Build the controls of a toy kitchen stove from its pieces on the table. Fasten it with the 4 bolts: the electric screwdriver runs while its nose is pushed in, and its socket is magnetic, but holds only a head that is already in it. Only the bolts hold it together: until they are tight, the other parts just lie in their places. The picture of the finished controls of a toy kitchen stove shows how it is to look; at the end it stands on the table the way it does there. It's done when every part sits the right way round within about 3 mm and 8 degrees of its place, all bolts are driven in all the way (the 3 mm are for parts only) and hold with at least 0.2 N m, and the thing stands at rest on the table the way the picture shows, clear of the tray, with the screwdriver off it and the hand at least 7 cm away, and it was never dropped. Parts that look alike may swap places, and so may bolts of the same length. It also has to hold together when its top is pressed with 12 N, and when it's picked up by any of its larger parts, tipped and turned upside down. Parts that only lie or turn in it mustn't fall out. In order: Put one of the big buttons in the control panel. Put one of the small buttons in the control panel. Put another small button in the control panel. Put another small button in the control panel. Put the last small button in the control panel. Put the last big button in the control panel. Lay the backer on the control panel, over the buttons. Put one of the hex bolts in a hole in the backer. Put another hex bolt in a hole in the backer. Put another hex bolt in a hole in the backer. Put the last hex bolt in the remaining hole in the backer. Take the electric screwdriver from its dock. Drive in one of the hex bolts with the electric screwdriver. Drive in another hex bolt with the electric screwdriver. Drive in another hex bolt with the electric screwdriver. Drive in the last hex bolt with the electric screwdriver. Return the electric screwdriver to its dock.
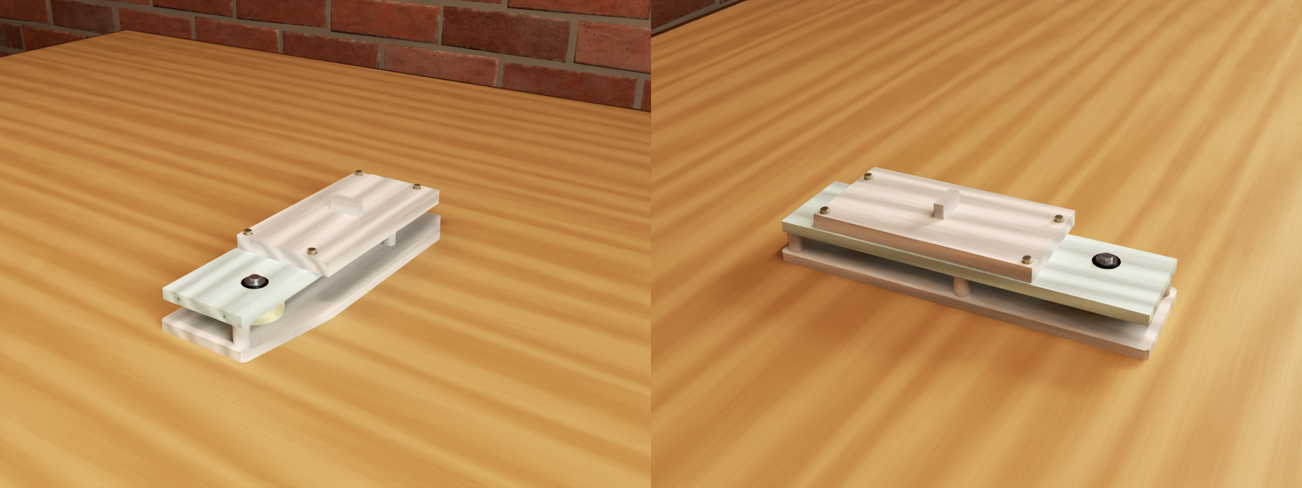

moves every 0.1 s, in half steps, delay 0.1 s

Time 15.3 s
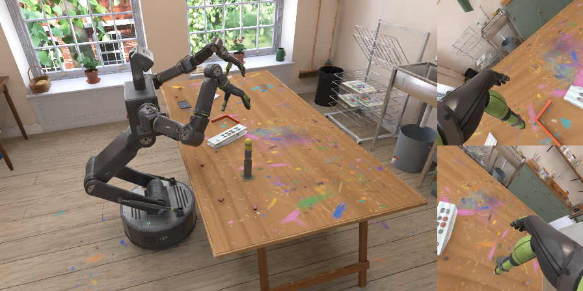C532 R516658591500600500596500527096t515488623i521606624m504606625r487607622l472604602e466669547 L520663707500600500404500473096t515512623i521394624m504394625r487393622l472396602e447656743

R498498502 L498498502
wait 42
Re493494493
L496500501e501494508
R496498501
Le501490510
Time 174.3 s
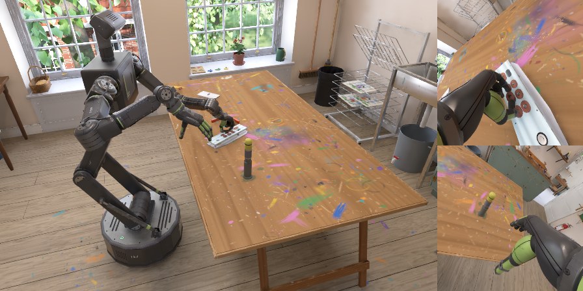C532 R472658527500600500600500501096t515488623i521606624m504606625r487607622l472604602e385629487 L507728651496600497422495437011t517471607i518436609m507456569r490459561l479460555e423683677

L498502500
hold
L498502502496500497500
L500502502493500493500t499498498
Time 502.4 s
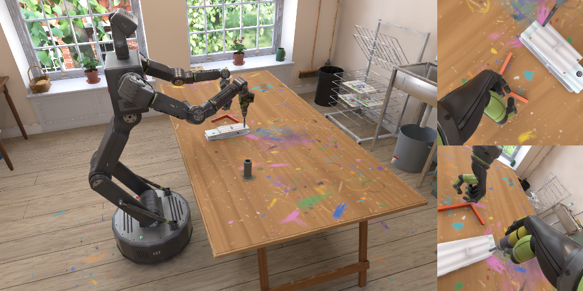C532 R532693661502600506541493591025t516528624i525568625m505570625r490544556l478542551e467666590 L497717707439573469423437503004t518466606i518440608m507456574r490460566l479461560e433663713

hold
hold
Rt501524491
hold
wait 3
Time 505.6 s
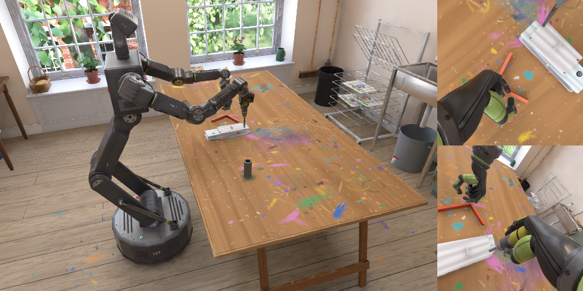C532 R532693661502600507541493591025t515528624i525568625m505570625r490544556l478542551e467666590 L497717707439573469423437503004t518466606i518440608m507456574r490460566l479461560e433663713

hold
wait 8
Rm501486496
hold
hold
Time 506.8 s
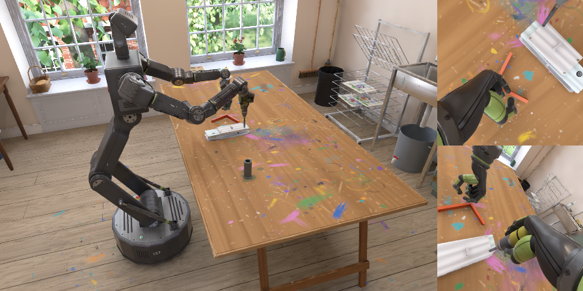C532 R532693661502600507541493591025t515528623i525568625m506570625r490544556l478542551e467666590 L497717707439573469423437503004t518466606i518440608m507456574r490460566l479461560e433663713

Rm500486495
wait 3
R495512489499500504500
R495500477508500503500t503524491
R496496467516500502500
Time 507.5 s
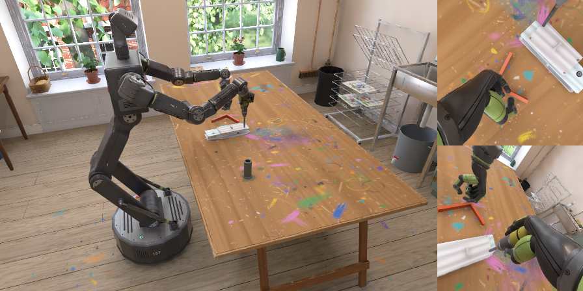C532 R532693661502600507541493591025t515528623i525568625m506570625r490544556l478542551e467667590 L497717707439573469423437503004t518466606i518440608m507456574r490460566l479461560e433663713

R495500461522500501500e490526452
R494506457526500501500e490524440
R494508455526500501500e488522438
R496508457526500501500
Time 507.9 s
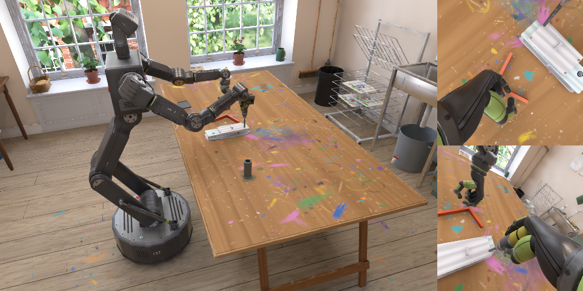C532 R532692655502597523541478589026t515528623i525568625m506570625r490544556l478542551e464672580 L497717707439573469423437503004t518466606i518440608m507456574r490460566l479461560e433663713

R495510461524498501500
R494512467522498501500
R495510475518500502500
R494504481512500504500
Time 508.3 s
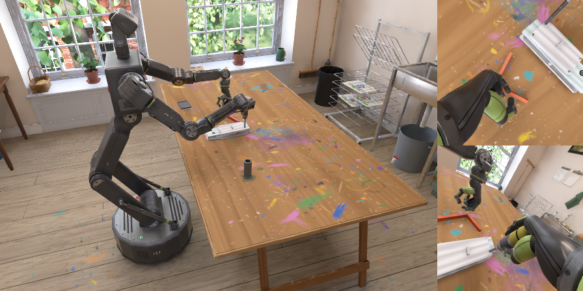C532 R531693647503591540541462583026t515528623i525568625m506570625r490544556l478542551e459678571 L497717707439573469423437503004t518466606i518440608m507456574r490460566l479461560e433663713

R496494487
R499482490t503525491
R504464486498502502500
R514450474494508501500
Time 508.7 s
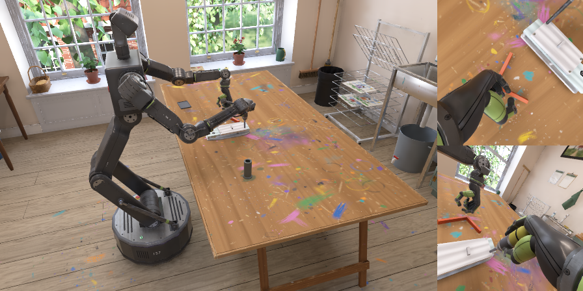C532 R531693645502589545541459581026t515528624i525568625m506570625r490544556l478542551e458679569 L497717707439573469423437503004t518466606i518440608m507456574r490460566l479461560e433663713

R524446453490516501500
R531448433488520500500
R531452419488520502500
R526458409488520502500
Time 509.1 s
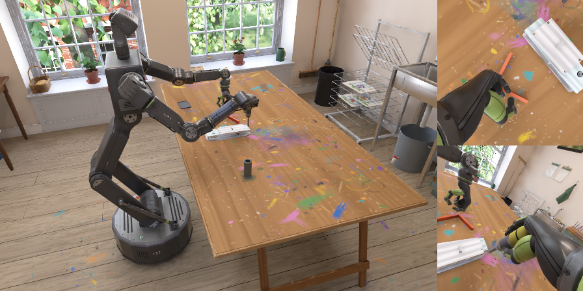C532 R536683635505592538550464579026t516528624i525568625m506569625r490544556l478542551e462675565 L497717707439573469423437503004t518466606i518440608m507456574r490460566l479461560e433663713

R519462404488520502500
R511464403487520504500
R505466402487518504500
R499468401488518502500
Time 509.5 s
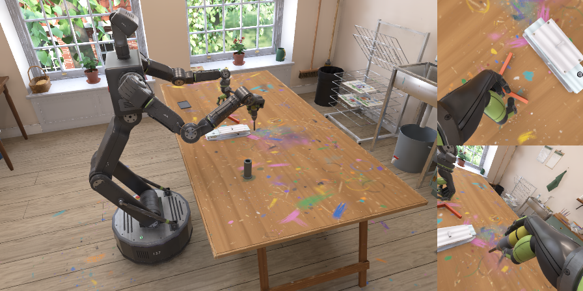C532 R541676615508596529562473574026t516528624i525568625m506569625r490544556l478542551e463670554 L497717707439573469423437503004t518466606i518440608m507456574r490460566l479461560e433663713

R495468400488518502500t503526491
R491470402489516505500
R484472403489516507500
R478476404489516507500
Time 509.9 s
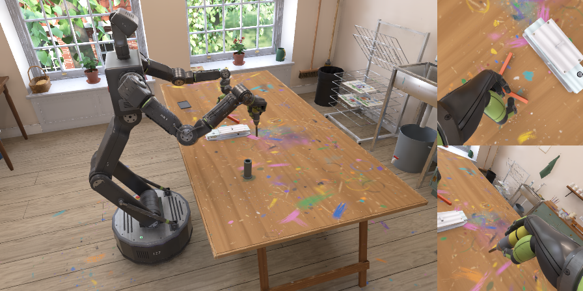C532 R541670593509598519572481567026t516528624i525568625m506569625r490544556l478542551e461666542 L497717707439573469423436503004t518466606i518440608m507456574r490460566l479461560e433663713

R474478406489516505500
R468484409489516505500
R463490412489516507500
R464498425489516507500
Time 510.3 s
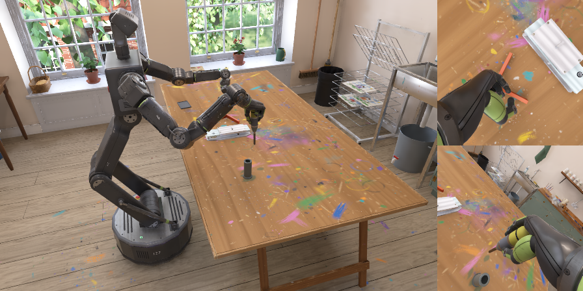C532 R536667572506599511580489559026t516528624i525568625m506569625r490544556l478542551e456663530 L497717707439573469423436503004t518466606i518440608m507456574r490460566l479461560e433663713

R469504445491512505500
R476510467494508503500
R484512482
R491512491
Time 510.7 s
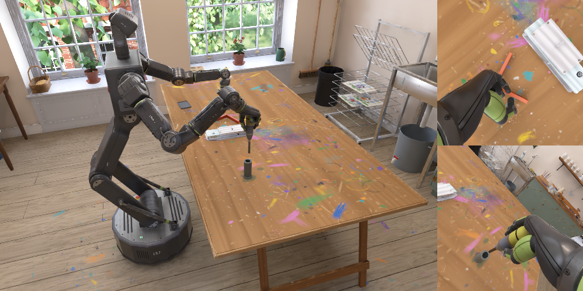C532 R530668559503600504586495551026t516528624i525568625m506569625r490544556l478542551e449662522 L497717707439573469423437503004t518466606i518440608m507456574r490460566l479461560e433663713

hold
hold
hold
hold
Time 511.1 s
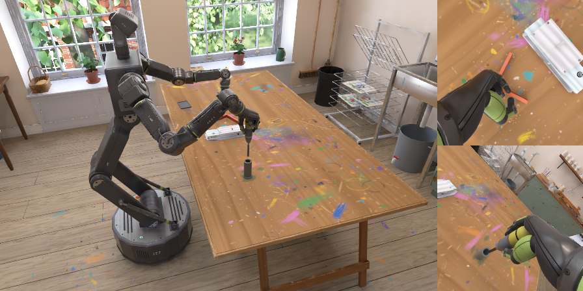C532 R529671557503600504586495551026t516528624i525568625m506569625r490544556l478542551e447663521 L497717707439573469423437503004t518466606i518440608m507456574r490460566l479461560e433663713

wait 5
R497502504502500500500
R499514506504500501500
R499522504
R498524502
R496526501
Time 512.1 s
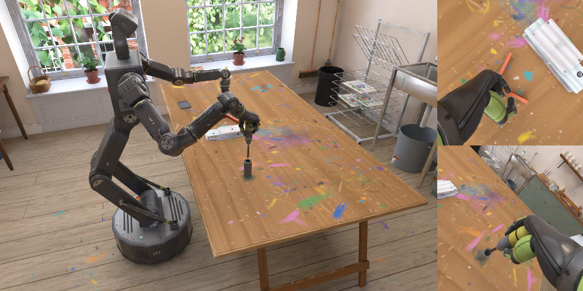C532 R529674558503600505586495551026t516528624i525568625m506569625r490544556l478542551e446664522 L497717707439573469423436503004t518466606i518440608m507456574r490460566l479461560e433663713

R496528501500500500500
R498536502
R498546502
R496550501
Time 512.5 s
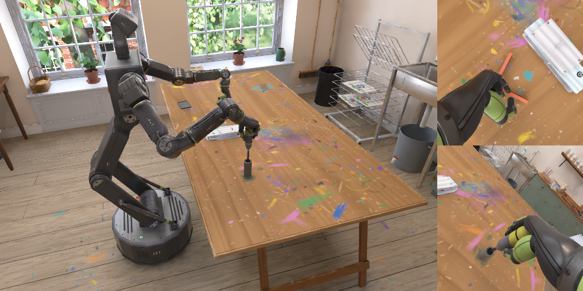C532 R529681558502600506586495551026t516528624i525568625m506569625r490544556l478542551e444667522 L497717707439573469423437503004t518466606i518440608m507456574r490460566l479461560e433663713

R496550501
R498542502t503526491
R498534502
R498522502
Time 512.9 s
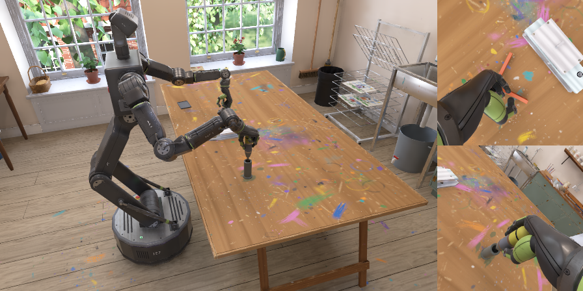C532 R529693558502600506586495551026t516528624i525568625m506569625r490544556l478542551e440672523 L497717707439573469423437503004t518466606i518440608m507456574r490460566l479461560e433663713

R498514502
R498504502
hold
hold
